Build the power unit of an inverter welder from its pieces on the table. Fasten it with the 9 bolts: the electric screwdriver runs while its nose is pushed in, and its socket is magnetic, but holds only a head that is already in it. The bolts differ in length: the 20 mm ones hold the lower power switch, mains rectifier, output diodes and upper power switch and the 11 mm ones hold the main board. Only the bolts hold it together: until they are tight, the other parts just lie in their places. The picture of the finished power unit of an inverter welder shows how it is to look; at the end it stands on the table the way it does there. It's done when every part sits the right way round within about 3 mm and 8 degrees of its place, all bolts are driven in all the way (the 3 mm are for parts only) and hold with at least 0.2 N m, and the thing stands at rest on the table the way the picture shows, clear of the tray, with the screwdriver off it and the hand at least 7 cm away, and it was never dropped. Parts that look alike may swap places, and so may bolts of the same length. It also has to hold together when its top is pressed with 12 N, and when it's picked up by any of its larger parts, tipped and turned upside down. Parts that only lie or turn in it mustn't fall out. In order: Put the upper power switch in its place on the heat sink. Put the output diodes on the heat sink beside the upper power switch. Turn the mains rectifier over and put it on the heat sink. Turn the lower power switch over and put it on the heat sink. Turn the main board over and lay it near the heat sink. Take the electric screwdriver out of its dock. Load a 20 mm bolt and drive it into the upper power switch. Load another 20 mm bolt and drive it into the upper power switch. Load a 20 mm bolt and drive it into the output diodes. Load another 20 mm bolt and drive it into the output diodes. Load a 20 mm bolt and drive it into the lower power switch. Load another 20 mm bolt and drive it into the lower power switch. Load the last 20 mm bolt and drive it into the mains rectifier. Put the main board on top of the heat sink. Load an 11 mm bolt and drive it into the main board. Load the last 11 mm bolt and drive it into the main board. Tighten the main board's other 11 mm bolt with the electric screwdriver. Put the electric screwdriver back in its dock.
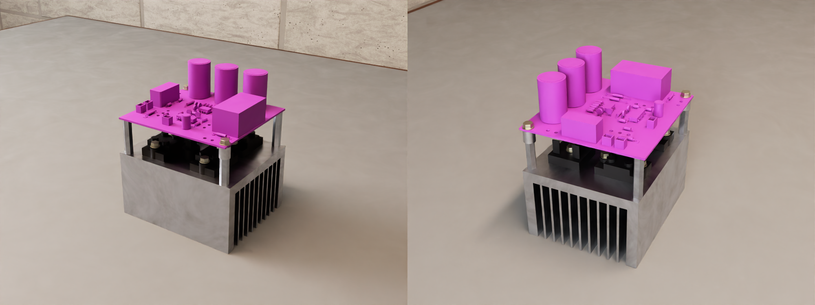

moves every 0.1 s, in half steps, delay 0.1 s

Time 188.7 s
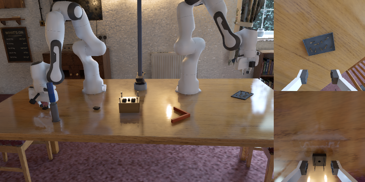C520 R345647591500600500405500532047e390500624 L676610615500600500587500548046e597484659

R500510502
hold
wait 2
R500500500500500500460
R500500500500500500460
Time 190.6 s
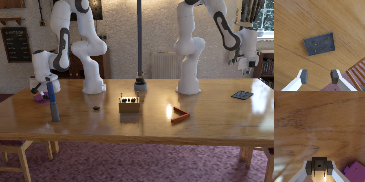C520 R355625587499600500404499529028e400486649 L676610615500600500587500549046e597484659

R595466462500494498500
R599474466500494498500
R600480478500494498500
R603480486500492498500
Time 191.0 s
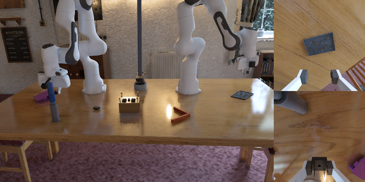C520 R375618580499600500403499526028e402484658 L676610615500600500587500548046e597484659

R606482491
R606482493500494498500
R606482497500494498500
R606482499500492498500
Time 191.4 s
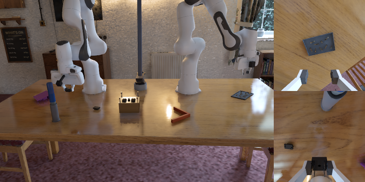C520 R397614578499600499402500522028e404484664 L676610615500600500587500549046e597484659

R607482501
R605482504502494498500
R605482504502494498500
R605482504500494498500
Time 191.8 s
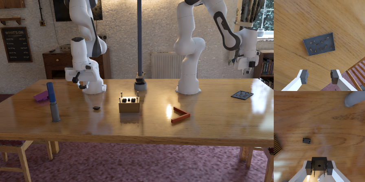C520 R419610579499600500402500518028e407483667 L676610615500600500587500549046e597484659

R607482503500494500500
R607486505500494500500
R607492505502492498500
R605504506502492498500
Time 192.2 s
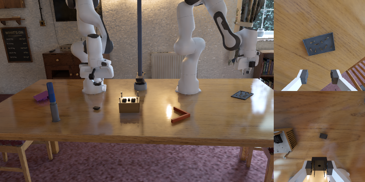C520 R441607580499600500401499514028e410483666 L676610615500600500587500549046e597484659

R603518504500494498500
R599534504500494498500
R593544505500494498500
R581548504500494498500
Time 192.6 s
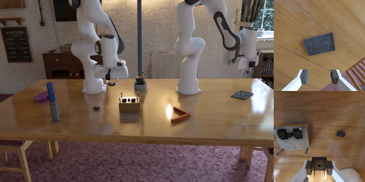C520 R464612581499600500400499509028e419485656 L676610615500600500587500549046e597484659

R563546504
R545540504500496498500
R530530501
R518520500500498498500
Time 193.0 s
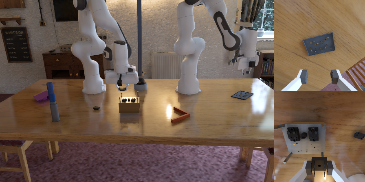C520 R474620582499600500400499506028e426488647 L676610615500600500587500549046e597484659

hold
hold
hold
hold
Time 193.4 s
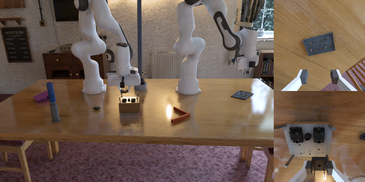C520 R476621582500600500400500506028e427488646 L676610615500600500587500549046e597484659

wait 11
R500504500
R502516500
R502530500498500500500
R500538500
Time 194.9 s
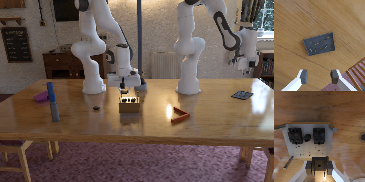C520 R476625582500600500400500506028e428489644 L676610615500600500587500549046e597484659

R500536500
R502528500
R502518500
R500510500
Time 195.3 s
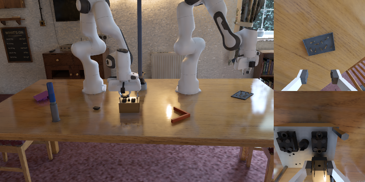C520 R476631582500600499400500506028e431492639 L676610615500600500587500548046e597484659

R500506500
R500504502
R500504502
hold
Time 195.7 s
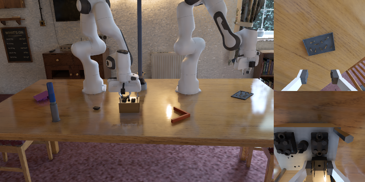C520 R476632582500600499400500506028e432492638 L676610615500600500587500549046e597484659

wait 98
R500500500500500500515
R500500500500500500507
hold
hold
R500498500
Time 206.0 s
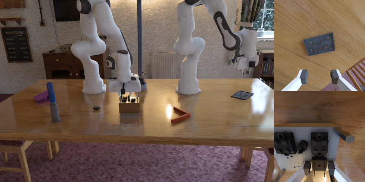C520 R476632582500600499400500506035e432492638 L676610615500600500587500549046e597484659

R502484500
R500462500
R498436498502502500500
R488422497508504497500
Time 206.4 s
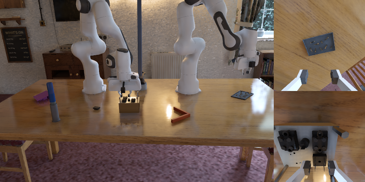C520 R476627582500600499400500506035e428489644 L676610615500600500587500548046e597484659

R469424493518508494500
R449442491527510491523
R435472490533512489500
R425500489535514488500
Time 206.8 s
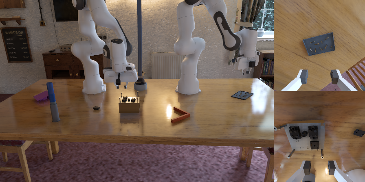C520 R468613581505599513401504512035e421486652 L676610615500600500587500549046e597484659

R416518486535514490500
R414528484535512492500
R414536484535512492500
R418542486535512492500
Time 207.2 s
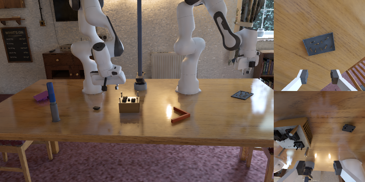C520 R451617578515592536403507522058e419488641 L676610615500600500587500549046e597484659

R422546488535512492500e504536419
R431552489536512494500
R439558492534510497500
R451558495530508497500
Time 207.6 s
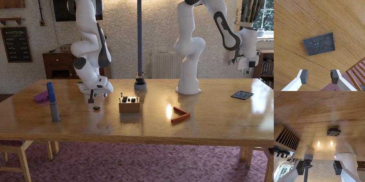C520 R436627575523579556405505532058e420497624 L676610615500600500587500549046e597484659

R461552496526508495500
R471544495522506498500
R484534498514504499500
R492522499508502499500
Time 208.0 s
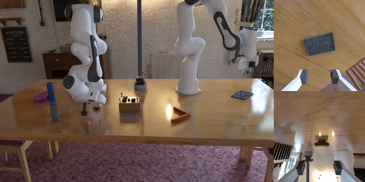C520 R428637574528567569407501537058e419508611 L676610615500600500587500548046e597484659

hold
hold
R500500500
hold
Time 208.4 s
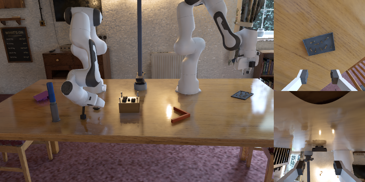C520 R427639574529566570407500538058e419509610 L676610615500600500587500548046e597484659

R500500500
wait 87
R500502502
R505508510
R508518519
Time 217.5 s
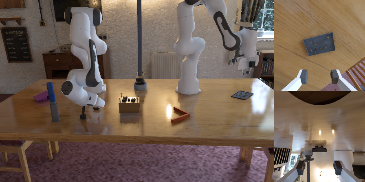C520 R428640575529566570407500538058e419509610 L676610615500600500587500549046e597484659

R511526527
R511528531
R511522525
R508512515
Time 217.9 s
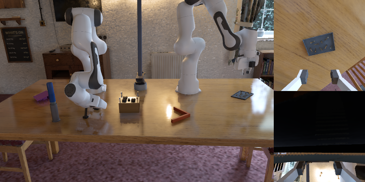C520 R430645581529566570407500538058e420510609 L676610615500600500587500549046e597484659

R505506506
R502504504
hold
hold
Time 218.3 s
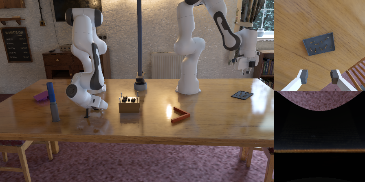C520 R430646582529566570407500538058e421510609 L676610615500600500587500549046e597484659

R500500500500500500460
R500500500500500500460
R500500500500500500460
R500500500500500500460
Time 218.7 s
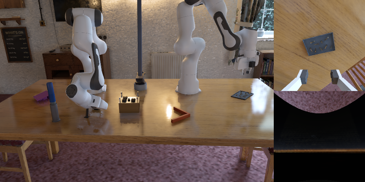C520 R430646582529566570407500538039e421510609 L676610615500600500587500549046e597484659

hold
R500490500500502502500
R498480500499502506500
R496480500493504515500
R494488501490508525500
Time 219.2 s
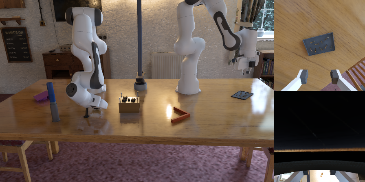C520 R430643582527567569408498539039e421507612 L676610615500600500587500549046e597484659

R494494499487510531500
R494496499485512534500
R494498501483512532500
R492500501483512532500
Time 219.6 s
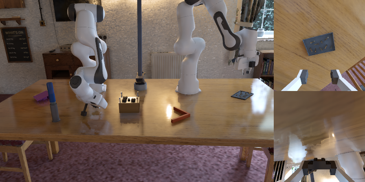C520 R429642582516578560414481548039e424502619 L676610615500600500587500549046e597484659

R494502499483512532500
R492502499481514532500
R492500501481514530500
R492500501479514530500
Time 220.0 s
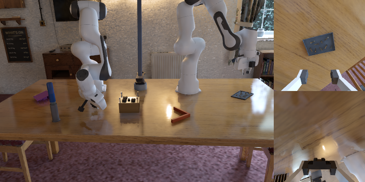C520 R427643582503587548426469560039e427498624 L676610615500600500587500549046e597484659

R494502499479514528500
R494502499479516528500
R494502501479516528500
R494500501478516526500
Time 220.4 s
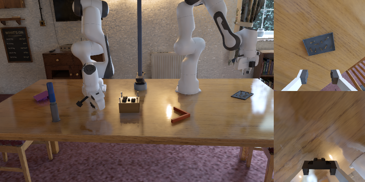C520 R426643582489593535441465573039e430497628 L676610615500600500587500549046e597484659

R492502501478514526500
R492502499476516526500
R494502501474516525500
R494500499474516525500e542504520
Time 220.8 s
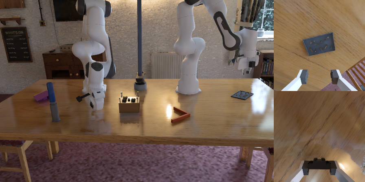C520 R424643582474594522458469585039e435496632 L676610615500600500587500549046e597484659

R492500501474514523500
R492502501474514523500e561514526
R492504501474516523500e582526534
R494502501474516523500e597536543
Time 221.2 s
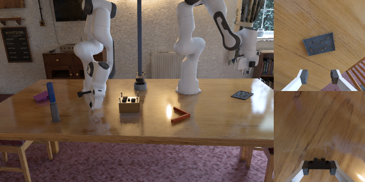C520 R422643582461592508473480594039e448499637 L676610615500600500587500549046e597484659

R492502499474514521500e593542547
R494504499476510518500
R494506501479508514500e568544537
R496508500485506510500
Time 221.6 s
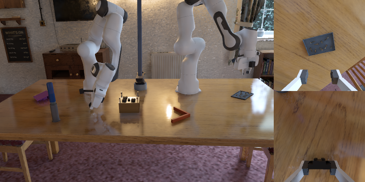C520 R421644581449586496484495599039e464507646 L676610615500600500587500549046e597484659

R498510500492504505500
R500512500e520520502
R500510500500500502500
R500508500
